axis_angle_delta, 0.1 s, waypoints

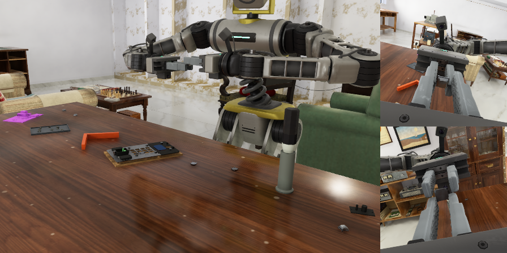R 399 -12 1064, 0 100 1, 100 0 -1, 16. L 400 9 1086, 0 -100 0, -100 0 0, 24. Base. Camera 1239 701 1194, -74 -61 -28, -64 77 2

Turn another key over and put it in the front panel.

right position: 0.0 -0.1 0.0; rotation: -0.94 -0.33 0.04 0.8; gripper: 1.3
left position: 0.1 2.0 -0.2; rotation: 0.62 -0.78 -0.08 0.4
